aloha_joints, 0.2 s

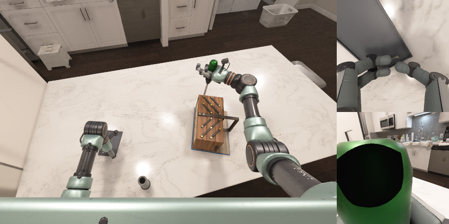R joints 32 11 61 96 -61 5, 712 -142 317, 57 82 -2, 82 -57 -2, 0, tips 0 6 136, 12 -31 59, -12 -31 61. L joints -4 10 97 4 -97 48, 380 315 20, -7 10 -99, -67 -74 -3, 6, tips 0 12 129, 12 -11 130, -12 -11 131. Torso joints 796. Base. Head 0 56. Camera 126 0 785, 56 0 -83, 0 -100 0
[-0.074, 0.172, 1.695, 0.070, -1.687, 0.846, 0.05, 0.000, 0.012, 0.129, 0.012, -0.011, 0.130, -0.012, -0.011, 0.131, 0.556, 0.196, 1.067, 1.684, -1.066, 0.093, 0.00, 0.000, 0.006, 0.136, 0.012, -0.031, 0.059, -0.012, -0.031, 0.061, 0.796, 0.000, 0.000, 0.000, 0.001, 0.977]

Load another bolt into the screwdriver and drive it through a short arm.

[-0.075, 0.173, 1.696, 0.071, -1.687, 0.846, 0.05, 0.000, 0.012, 0.130, 0.012, -0.011, 0.131, -0.012, -0.011, 0.131, 0.557, 0.194, 1.071, 1.672, -1.065, 0.103, 0.00, 0.000, 0.015, 0.133, 0.010, 0.011, 0.021, -0.010, 0.011, 0.020, 0.796, 0.000, 0.000, 0.000, 0.001, 0.979]
